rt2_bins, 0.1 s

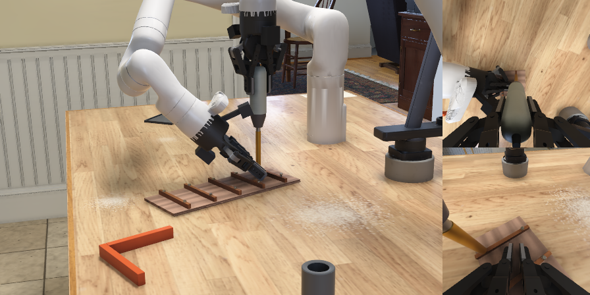R 324 -52 32, -72 13 -68, 17 99 0, 10. L 301 -98 206, 0 -1 -100, -94 -35 0, 36. Camera 678 1230 450, -21 -94 -27, -97 22 -3

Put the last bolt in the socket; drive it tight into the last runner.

0 128 128 128 128 128 128 225 128 128 128 128 128 128 178
